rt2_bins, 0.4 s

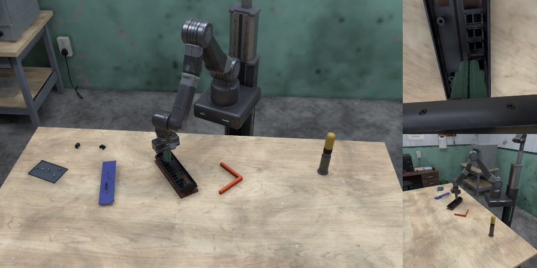R 552 -46 68, -3 1 -100, 84 -54 -3, 1. Base. Camera 1696 740 1344, -68 -37 -64, -46 89 -2

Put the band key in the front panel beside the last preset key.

0 128 128 122 128 126 128 255 128 128 128
